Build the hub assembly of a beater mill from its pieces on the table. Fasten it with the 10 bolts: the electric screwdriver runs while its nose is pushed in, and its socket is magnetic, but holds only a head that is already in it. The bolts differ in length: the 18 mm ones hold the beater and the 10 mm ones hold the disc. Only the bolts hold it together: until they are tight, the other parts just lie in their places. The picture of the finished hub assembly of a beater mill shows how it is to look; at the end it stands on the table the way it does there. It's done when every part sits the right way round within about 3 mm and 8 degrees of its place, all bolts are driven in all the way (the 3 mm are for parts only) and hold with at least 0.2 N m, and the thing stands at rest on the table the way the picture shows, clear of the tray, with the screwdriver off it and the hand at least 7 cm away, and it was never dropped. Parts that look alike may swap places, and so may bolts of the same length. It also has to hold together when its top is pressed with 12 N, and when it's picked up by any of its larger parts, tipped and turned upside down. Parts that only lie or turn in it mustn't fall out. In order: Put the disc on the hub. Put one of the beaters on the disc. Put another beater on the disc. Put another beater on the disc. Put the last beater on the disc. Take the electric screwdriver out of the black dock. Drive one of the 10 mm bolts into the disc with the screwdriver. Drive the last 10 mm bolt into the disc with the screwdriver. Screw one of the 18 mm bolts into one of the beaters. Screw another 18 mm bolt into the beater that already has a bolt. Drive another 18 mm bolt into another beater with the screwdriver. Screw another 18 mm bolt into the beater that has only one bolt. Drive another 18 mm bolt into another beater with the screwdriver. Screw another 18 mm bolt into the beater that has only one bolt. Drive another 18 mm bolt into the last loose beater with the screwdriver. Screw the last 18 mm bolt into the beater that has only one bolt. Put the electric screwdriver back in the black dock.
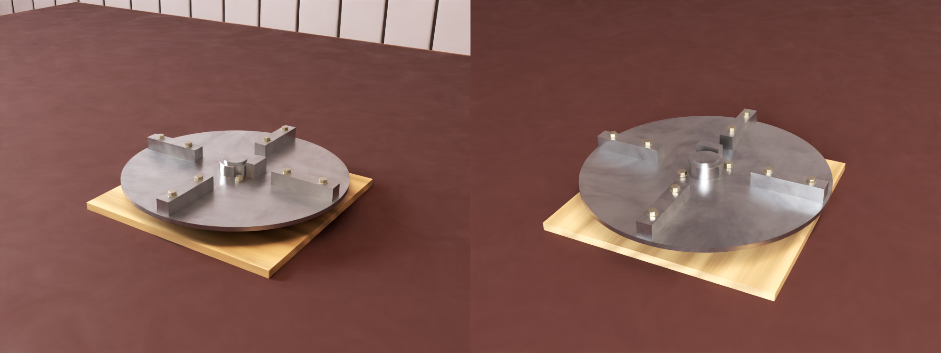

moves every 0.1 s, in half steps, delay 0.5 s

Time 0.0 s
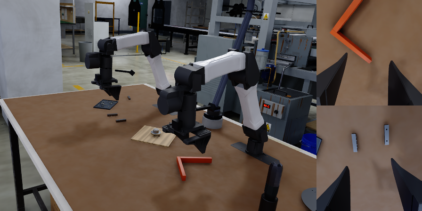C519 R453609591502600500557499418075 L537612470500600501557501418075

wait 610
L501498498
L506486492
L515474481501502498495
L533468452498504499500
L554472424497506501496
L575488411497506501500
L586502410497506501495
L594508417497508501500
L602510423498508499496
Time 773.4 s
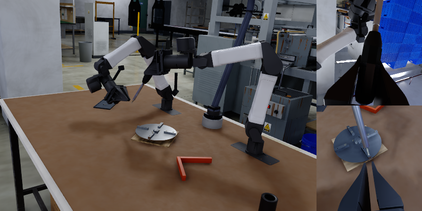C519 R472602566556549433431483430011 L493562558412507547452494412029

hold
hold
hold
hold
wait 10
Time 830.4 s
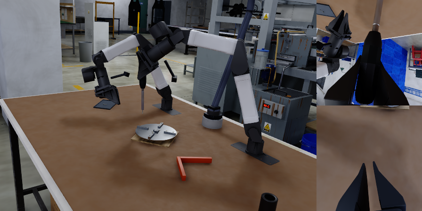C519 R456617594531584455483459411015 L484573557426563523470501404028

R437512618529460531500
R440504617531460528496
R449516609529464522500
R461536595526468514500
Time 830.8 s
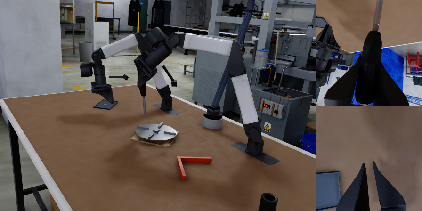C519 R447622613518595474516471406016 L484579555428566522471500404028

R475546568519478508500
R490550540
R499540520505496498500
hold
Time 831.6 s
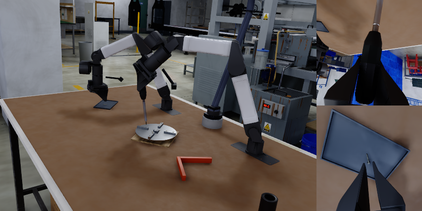C519 R434630641502600502549500413014 L484581554429567521471500404028

hold
hold
hold
hold
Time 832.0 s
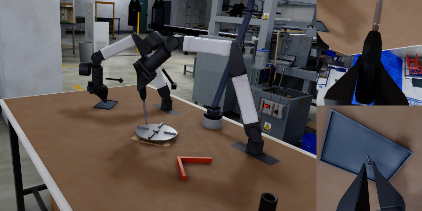C519 R434631641502600502549501413014 L484581554429567521471500404028

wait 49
R503512504502498496496 L488456501
R504518502502496496500 L487462500505500516500
R504522500 L486468497
R504524502 L488466498504500514500
R503524504 L487466500
R504522502 L487466500
R503520499504496497500
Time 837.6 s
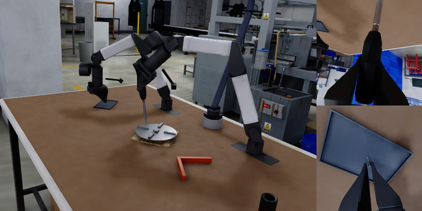C519 R434632640502600502550500414009 L484582554429567521472500404028

R504520502 L487468500
R504520502
L488472501
L488472501
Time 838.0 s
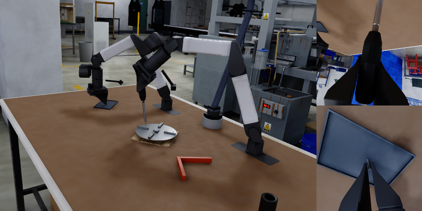C519 R434634640502600502550500414009 L483583554429567521472500404028

hold
L488466501
L488464501
L489466499
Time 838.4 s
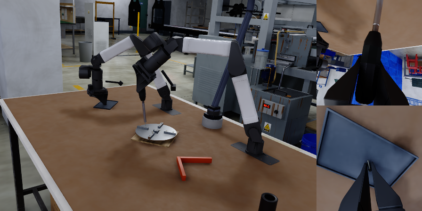C519 R434635641502600502551501414009 L483583554428567521472500404028

L489466499
hold
L488468501
hold
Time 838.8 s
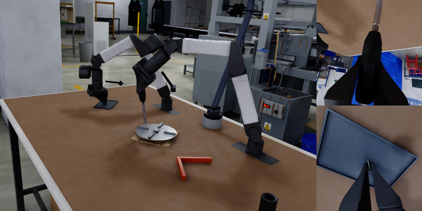C519 R434635641502600502551501414009 L483585554429567521472500404028

hold
hold
L491468500
hold
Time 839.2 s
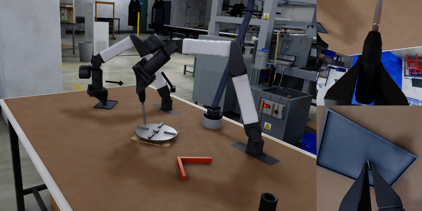C519 R434635641502600502551501414009 L483585554428566521472500404028

hold
hold
hold
hold
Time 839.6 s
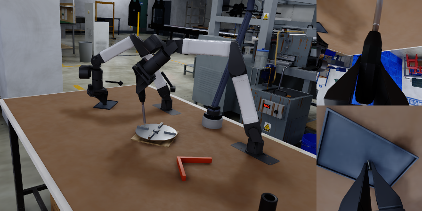C519 R434635641502600502551501414009 L483585554428566521472500404028

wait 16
R504516500501498498491 L489462503
L487452511
L487438516504500514500
L491426513505500516500
L495432513
L497460510
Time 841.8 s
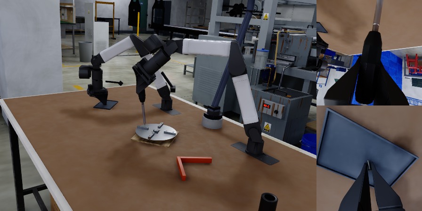C519 R434635640502600501551500414000 L483585554428566521472500404028

R503516504 L496478507
L497478505503498511500
hold
hold
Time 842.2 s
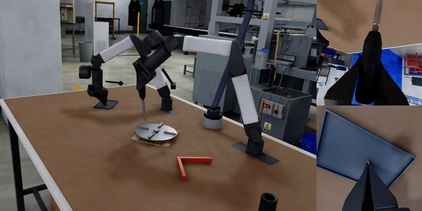C519 R434635640502600502551500414002 L483580555427565522471500404028

hold
hold
hold
hold
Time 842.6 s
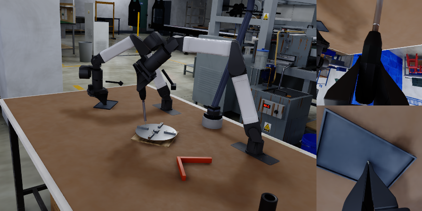C519 R434635640502600502551500414002 L484582556428566521471500404028

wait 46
R501500503503490499500 L493460501
R498474499501480503500 L489460494503500515500
R497466501501456503500 L489460494
R497470505500430504500 L491458495
R493480505500412504500
R495488504501408503500 L491456495
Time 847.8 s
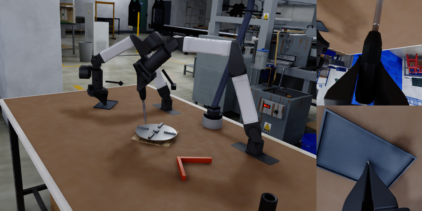C519 R434635640502600502552500414002 L484582556428566521472500404028

R497504501502424501500
R500522500502446496500
R501528498502468496500
R498522499
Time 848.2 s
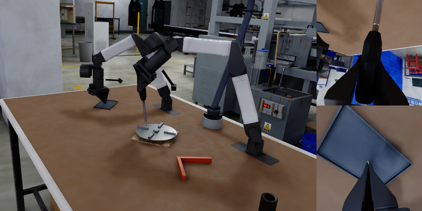C519 R434632641502600502577500437002 L484583555428567521471500404028

R500518500
R502516501502496496514
R504514500502496496508
hold
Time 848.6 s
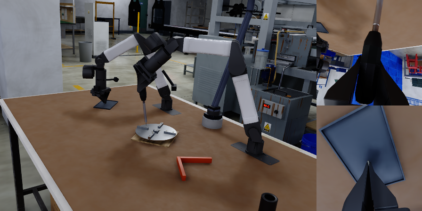C519 R434634641502600502595499468002 L484583555428567521472500404028

hold
hold
R504510502
hold
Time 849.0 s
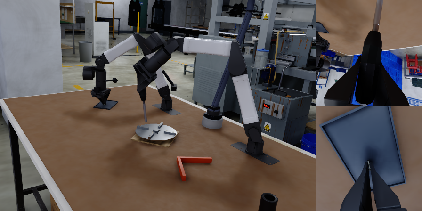C519 R433635641501600502596500470009 L484583555428567521472500404028

hold
hold
hold
hold
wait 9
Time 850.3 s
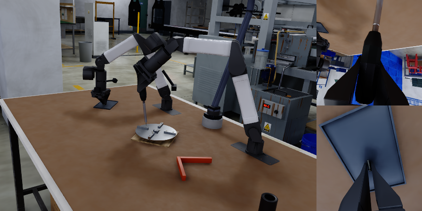C519 R433635641501600502596500471009 L484583555428567521472500404028

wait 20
R504500502503502499500 L488456498
R500472504501508503500 L487464495
R504456505500526504500 L487468495503498515500
R516460504498554504500 L487470495
R525472504499580506500 L487464495
R528484503499596506500 L486462497
R530488500499602506500
R530492495498602504500 L486462497
R529496493499604502500 L487464495
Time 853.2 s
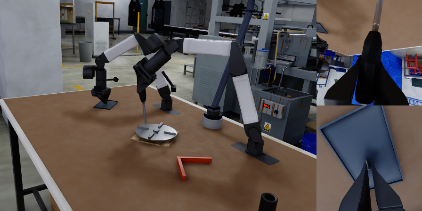C519 R435632641502600502591499458009 L484585554429567520472500404028

R524498490499604502500
R516496486499602502500 L488466496
R510496485499602502500 L486464497
R503496486498602504500 L486464497
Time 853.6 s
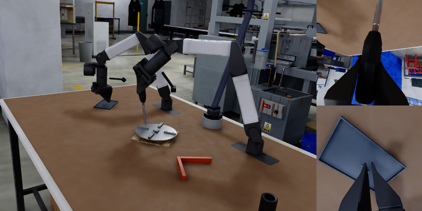C519 R440630641501600501553501415009 L483585554428567521472500404028

R498498487498604504500
R492496489499604502500
R486496492499602502500
R482494495499602502500
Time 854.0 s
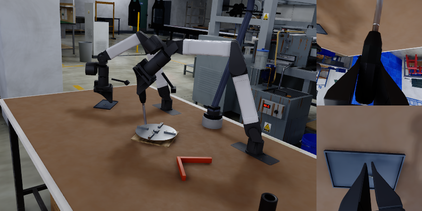C519 R443630639501600501495501400009 L484586554429567521472500404028

R480494499499602502500
R477494501499604502500
R474496506499604502500
R473498513501602503500
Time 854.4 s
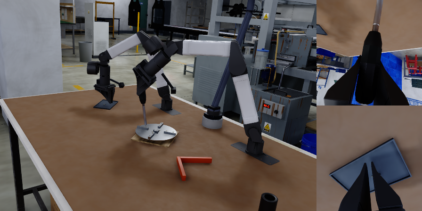C519 R442631637502600501438501422009 L484586554429567521472500404028

R474500520501596503500
R477500522499584502500
R483498518499564502500
R489496512498542504500
